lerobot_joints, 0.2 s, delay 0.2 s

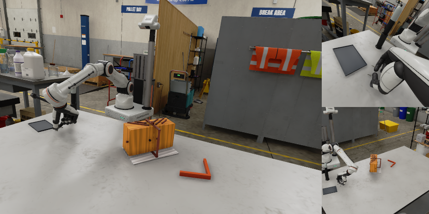R joints -18 55 54 -148 -135 45, 663 84 18, 11 -21 -97, -88 -48 0, 0, tips 24 53 155, 26 81 157, 9 62 106, -14 57 93, -31 55 84. Torso joints 357. Base. Camera 1163 1080 503, -81 -51 -30, -56 82 10
{"j1.pos": -17.9, "j2.pos": 54.7, "j3.pos": 53.6, "j4.pos": -147.9, "j5.pos": -135.4, "j6.pos": 44.7, "grip.pos": 0, "thumb_x.pos": 24.5, "thumb_y.pos": 52.8, "thumb_z.pos": 154.6, "index_x.pos": 26.3, "index_y.pos": 80.9, "index_z.pos": 156.8, "middle_x.pos": 8.8, "middle_y.pos": 62.0, "middle_z.pos": 105.5, "ring_x.pos": -13.6, "ring_y.pos": 56.5, "ring_z.pos": 93.5, "little_x.pos": -30.5, "little_y.pos": 55.2, "little_z.pos": 84.3, "t1.pos": 356.5, "forward.pos": 0.0, "left.pos": 0.0, "turn_left.pos": 0.0}

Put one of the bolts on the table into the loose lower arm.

{"j1.pos": -18.8, "j2.pos": 55.1, "j3.pos": 53.8, "j4.pos": -149.2, "j5.pos": -132.7, "j6.pos": 43.8, "grip.pos": 0, "thumb_x.pos": 24.5, "thumb_y.pos": 52.8, "thumb_z.pos": 155.1, "index_x.pos": 26.2, "index_y.pos": 80.7, "index_z.pos": 156.8, "middle_x.pos": 8.7, "middle_y.pos": 62.1, "middle_z.pos": 105.7, "ring_x.pos": -13.6, "ring_y.pos": 56.6, "ring_z.pos": 92.7, "little_x.pos": -30.4, "little_y.pos": 55.1, "little_z.pos": 84.2, "t1.pos": 356.5, "forward.pos": -0.1, "left.pos": 0.1, "turn_left.pos": 0.0}
